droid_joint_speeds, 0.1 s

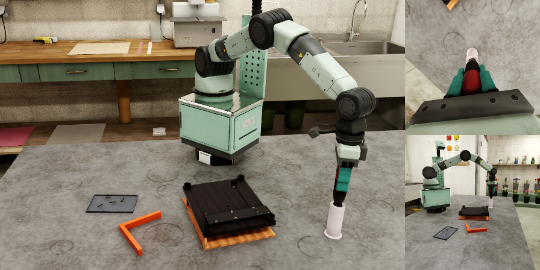R joints -65 59 12 65 -12 58 -37, 202 558 173, -1 -1 -100, -90 -43 1, 34. Camera 1141 840 712, -71 -58 -40, -63 78 0

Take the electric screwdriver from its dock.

[0.01, -0.21, 0.04, -0.06, 0.03, 0.27, -0.02, 1.00]
